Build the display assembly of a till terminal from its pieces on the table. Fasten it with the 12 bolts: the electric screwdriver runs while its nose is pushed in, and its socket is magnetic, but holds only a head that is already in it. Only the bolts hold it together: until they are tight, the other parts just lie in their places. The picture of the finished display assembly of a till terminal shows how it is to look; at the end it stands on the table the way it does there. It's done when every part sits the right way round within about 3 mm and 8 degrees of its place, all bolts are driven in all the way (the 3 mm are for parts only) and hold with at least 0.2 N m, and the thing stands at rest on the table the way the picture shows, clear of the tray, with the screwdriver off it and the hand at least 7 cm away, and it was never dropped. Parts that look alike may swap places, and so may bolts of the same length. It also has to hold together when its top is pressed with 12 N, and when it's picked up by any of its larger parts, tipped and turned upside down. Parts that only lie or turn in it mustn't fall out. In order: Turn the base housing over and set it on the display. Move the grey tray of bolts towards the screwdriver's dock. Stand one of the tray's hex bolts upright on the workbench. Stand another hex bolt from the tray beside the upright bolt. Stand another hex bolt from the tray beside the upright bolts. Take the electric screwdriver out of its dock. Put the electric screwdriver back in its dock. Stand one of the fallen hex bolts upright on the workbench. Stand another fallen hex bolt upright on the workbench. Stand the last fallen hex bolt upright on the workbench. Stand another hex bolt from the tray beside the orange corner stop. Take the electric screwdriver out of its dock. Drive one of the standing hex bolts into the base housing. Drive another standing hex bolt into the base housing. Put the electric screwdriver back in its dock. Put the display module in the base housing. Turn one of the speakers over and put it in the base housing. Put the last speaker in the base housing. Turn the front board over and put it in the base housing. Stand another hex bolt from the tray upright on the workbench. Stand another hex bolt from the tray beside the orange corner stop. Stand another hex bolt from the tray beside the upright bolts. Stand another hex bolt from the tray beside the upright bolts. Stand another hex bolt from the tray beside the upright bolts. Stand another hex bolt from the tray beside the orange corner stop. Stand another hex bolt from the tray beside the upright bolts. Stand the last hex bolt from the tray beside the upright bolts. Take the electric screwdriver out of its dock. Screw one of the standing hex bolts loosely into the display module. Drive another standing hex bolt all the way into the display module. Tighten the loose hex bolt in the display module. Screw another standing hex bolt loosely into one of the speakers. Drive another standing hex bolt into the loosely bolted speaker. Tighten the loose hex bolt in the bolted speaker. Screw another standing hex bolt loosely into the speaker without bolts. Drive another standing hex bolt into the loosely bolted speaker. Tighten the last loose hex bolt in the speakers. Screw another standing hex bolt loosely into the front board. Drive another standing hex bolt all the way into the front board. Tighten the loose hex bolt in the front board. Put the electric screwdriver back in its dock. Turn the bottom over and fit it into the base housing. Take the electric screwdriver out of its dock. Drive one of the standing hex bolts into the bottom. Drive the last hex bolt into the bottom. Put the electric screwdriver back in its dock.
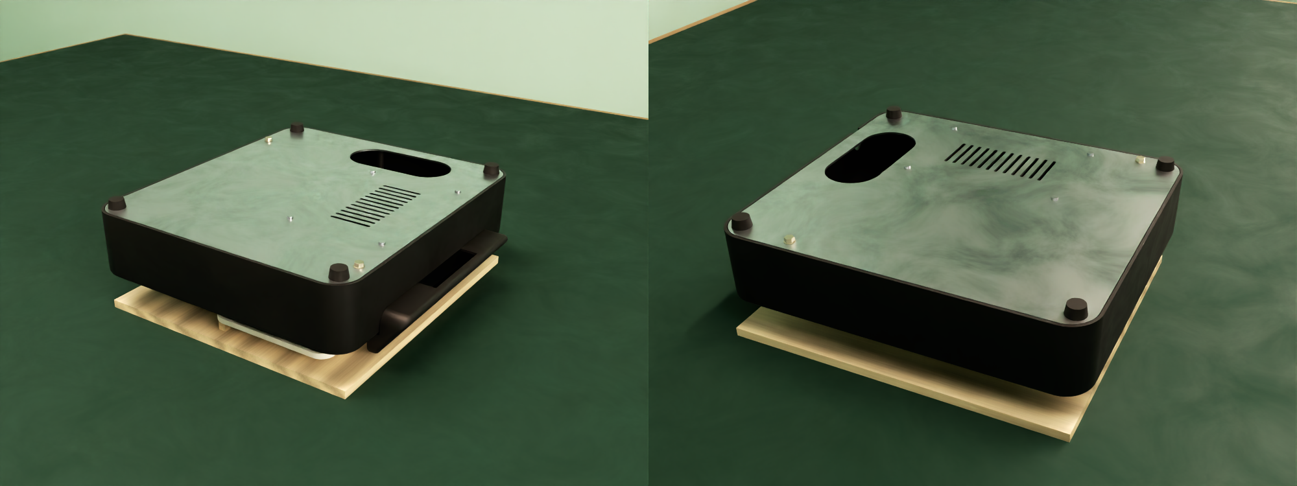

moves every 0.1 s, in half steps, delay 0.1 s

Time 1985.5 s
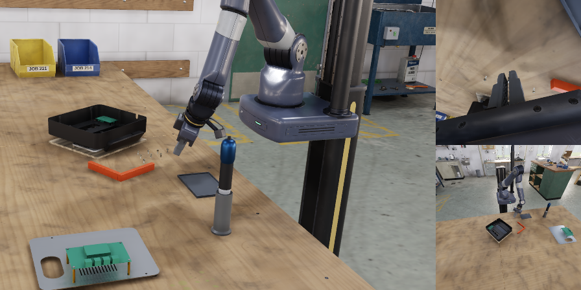C520 R481659674468588535481530406006e517527674

R495498524478556503500
R495498524480558506500
R495498522480558506500
R494498520480560504500
R492498520480558504500
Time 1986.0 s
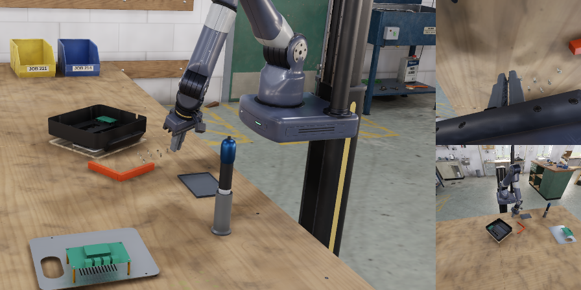C520 R479659680482594530432510427006e511524682

R494504518484554504500
R496510516488544504500
R496520512490530504500
R498526508494518502500
R500522504498508500500
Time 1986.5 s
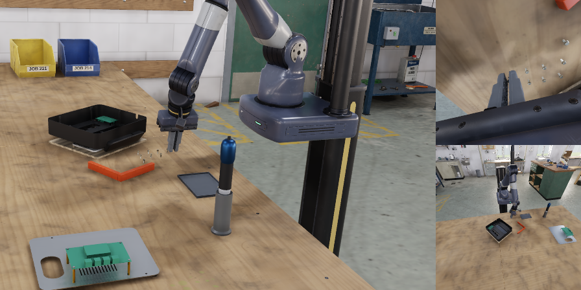C520 R478662683490597523408500460006e506525687

R502514502
R502506502
hold
R500500500
hold
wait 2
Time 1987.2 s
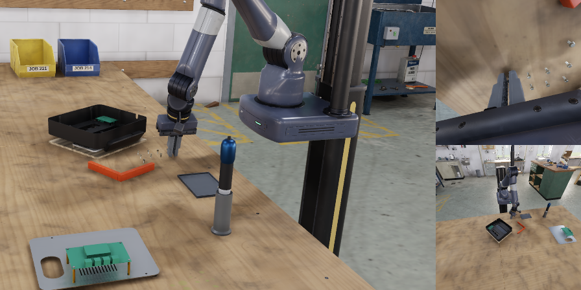C520 R477665683491597523408500462006e504528686

hold
hold
hold
R502500502
R502502502
R500504502
R500504502
R500498502
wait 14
R500500502500500500505
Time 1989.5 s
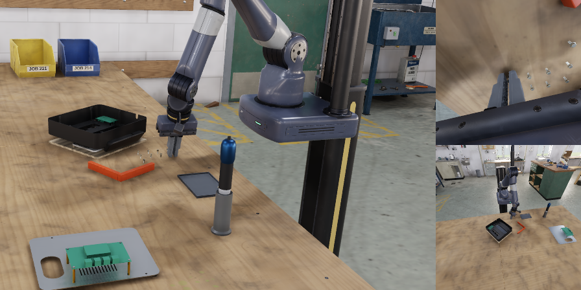C520 R477665683491597523408500462006e503528686

hold
hold
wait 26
R500496500
R500490500
R506482494498498500500
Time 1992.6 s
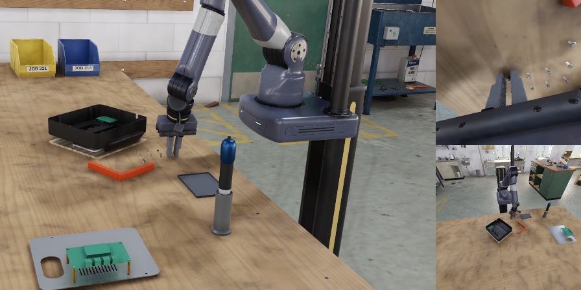C520 R477665683491597523407500462011e503528686

R512474486498494498503
R523474471498486496500
R533478451498478494494
R546482433496470492500
R556488421494466492500
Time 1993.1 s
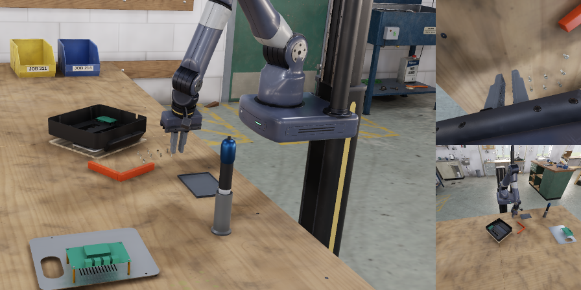C520 R482660676491597521412502453013e510523685

R558490415492466492500
R556488415492464490500
R554488415492464490500
R556490411490466490494
R558492411488468492500
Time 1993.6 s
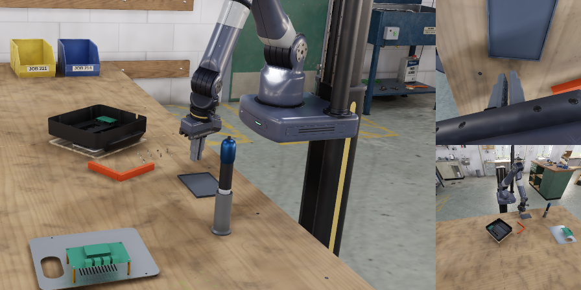C520 R496657656493599513430505428006e522522676

R558492417488468492500
R554496427490470492500
R546500437490476492500
R533510457492484494500
R519522476494490498500
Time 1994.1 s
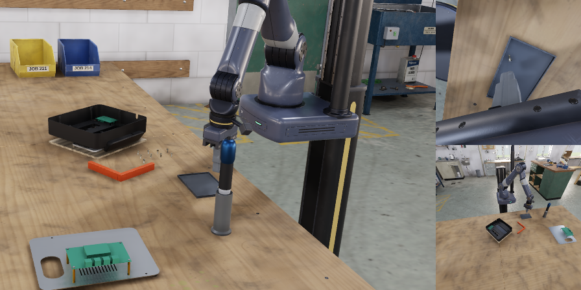C520 R512655631499600502456501410000e531523669

R506528490
R500528498
R498524504500500498500
R498516504
R500508502
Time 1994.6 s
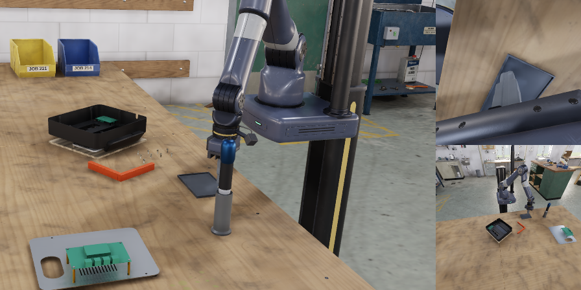C520 R514662628500600500461500408000e530529664

hold
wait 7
R500500502
R500504502
R498504502
R498504502
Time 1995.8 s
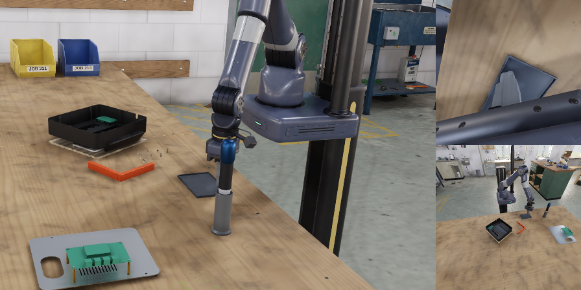C520 R514664628500600500461500408000e529530663

R500504502
R500506502
hold
R500498502
hold
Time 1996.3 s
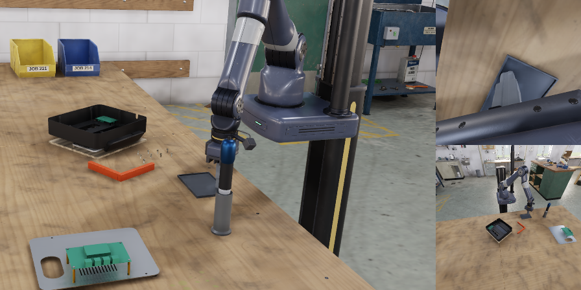C520 R514665628500600500461500408000e529530663

hold
hold
hold
hold
hold
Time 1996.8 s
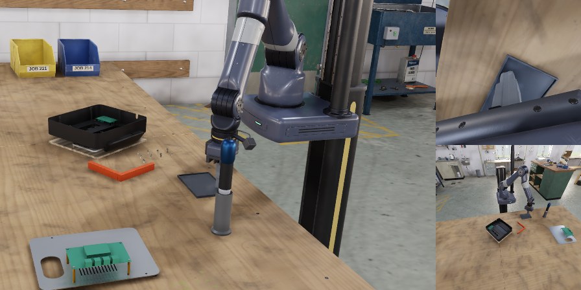C520 R514665628500600500461500408000e529530663

hold
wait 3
R502500502
R502502502
R500502502
R496502504
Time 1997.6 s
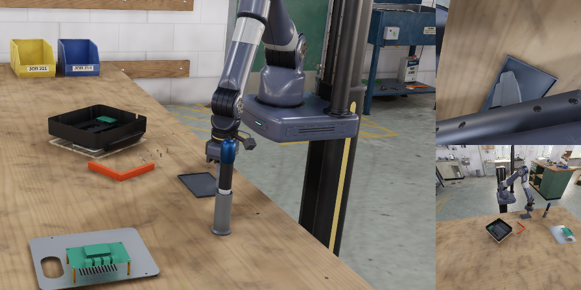C520 R514665628500600500461500408000e529530663

R494500506
R492500506
R490502506
R490502506
R492500506
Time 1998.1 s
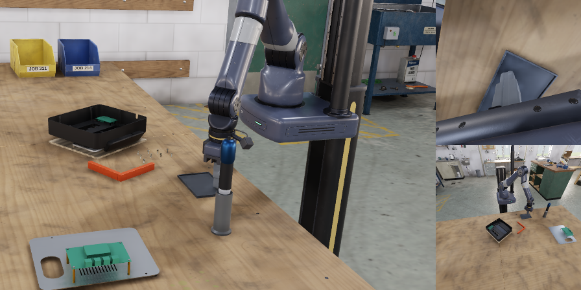C520 R512665629500600500461500408000e528530664

R492500506
R490500506
R490502506
R492500506
R492500506
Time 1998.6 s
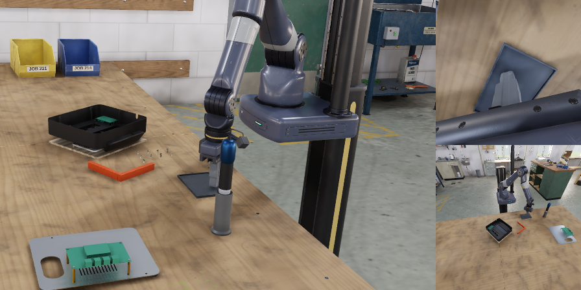C520 R509665630500600500461500408000e526531664

R492500506
R494500504
hold
R500500502
hold
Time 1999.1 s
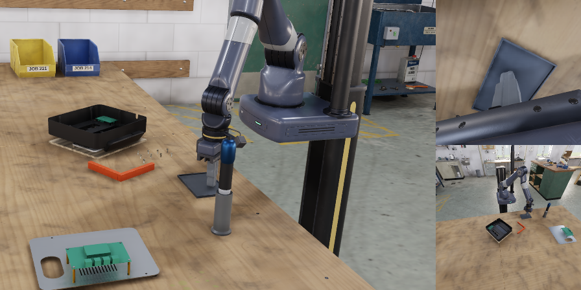C520 R508665631500600500461500408000e525531665

hold
hold
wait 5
R500498502
R498492502
R498482504500500500514
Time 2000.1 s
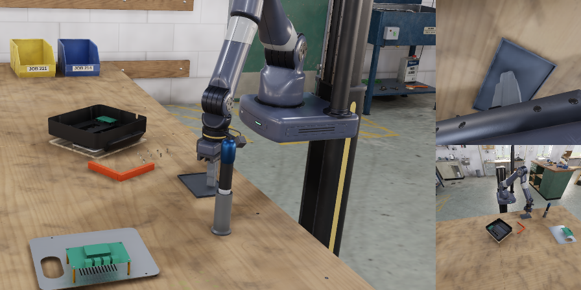C520 R508665631500600500461500408000e525530665

R500472504498502500507
R500466502498502498513
R496468502498504496500
R492472502498506496521
R492474504498508494500
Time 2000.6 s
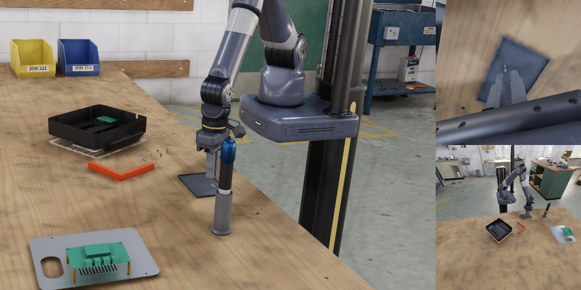C520 R507658631502600499459500409013e526526669

R492476504496508492519
R490478504496508492500
R492480506496510492519
R492478506496510492500
R492478506496508492519
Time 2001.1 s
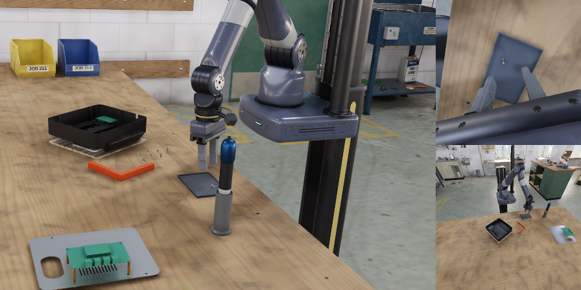C520 R505652631508600495452500412050e524522674

R492478506494508492500
R492478506494508492518
R492476506494508492500
R490476504494508494519
R490478504494508492500
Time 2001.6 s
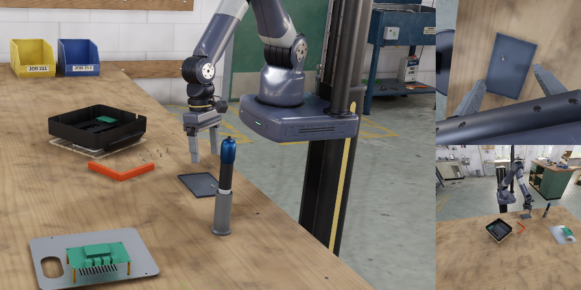C520 R502646632515598490445500417082e522519679

R492480504494508492516
R492484504494506494500
R494488504496506494505
R496494504498504496500
R498496502498502498500
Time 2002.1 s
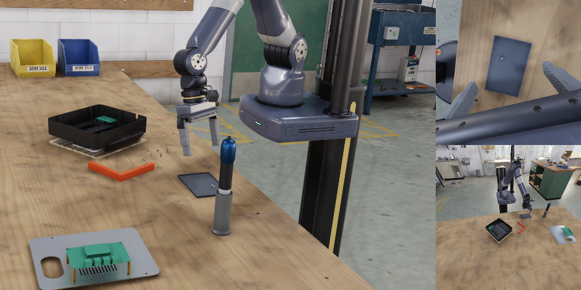C520 R500641633520597484440500420110e521518683

R500498502
hold
hold
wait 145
R504498502498500498500
R506498502498498492492
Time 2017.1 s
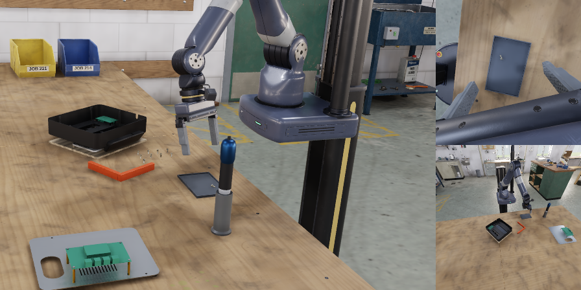C520 R500641633522596483439500421110e520517683

R508502502496496486500
R510508502494494480492
R514512500491494476492
R516516500489494472492
R516518500487494472492
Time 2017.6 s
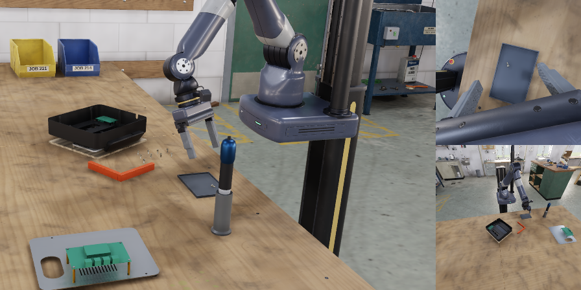C520 R503643633539590479443506418090e515521682

R516518500485494470492
R514516498481496470492
R514514498479498471492
R514516498477500471492
R514516500477502473492
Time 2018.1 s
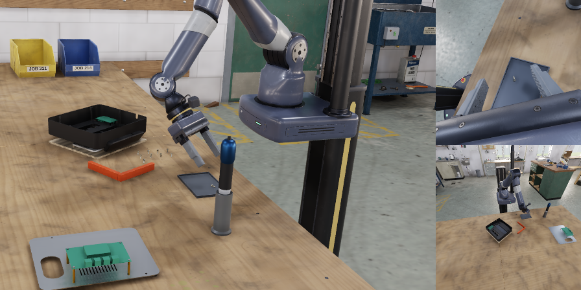C520 R506647632561573469448507415074e504532680

R512516500477502475492
R510520500477502477492
R508526500482502482492
R508532500488502488492
R504536500494502496492
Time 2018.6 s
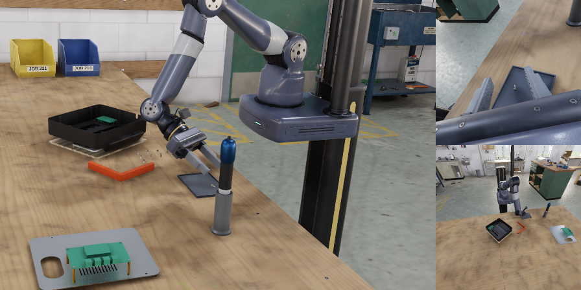C520 R509654632574549455447501415050e493547679

R502532502498500498492
R502522502498500500492
R502514502500500500492
R502504502500500500492
R502498502500500500494
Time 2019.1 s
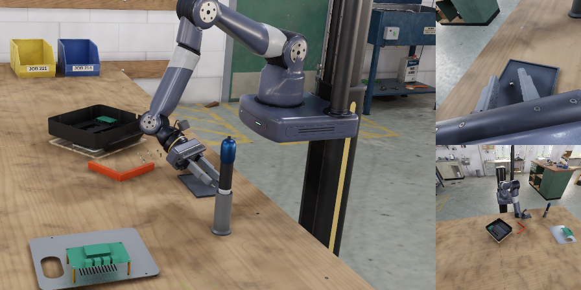C520 R510661631575547453447500415030e490555678

hold
hold
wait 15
R502500502500500502492
R502502502
R502504500500502500492
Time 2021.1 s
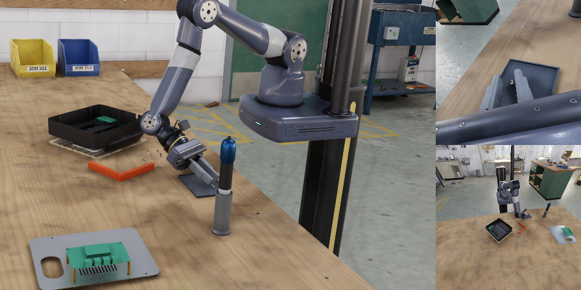C520 R510661632575547453447500415023e490555677

R502506500
R502508500498502500496
R502508500
R502508500500500500500
R502508502
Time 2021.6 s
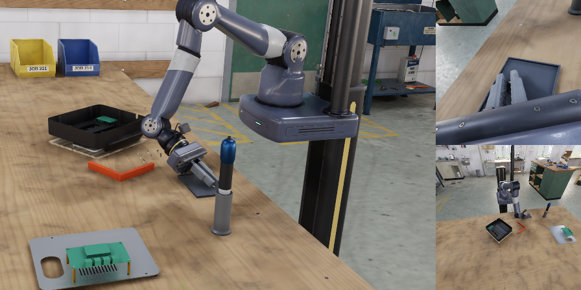C520 R510664631574547452446499416011e490556677

R500506502
R500498502
hold
hold
hold
hold
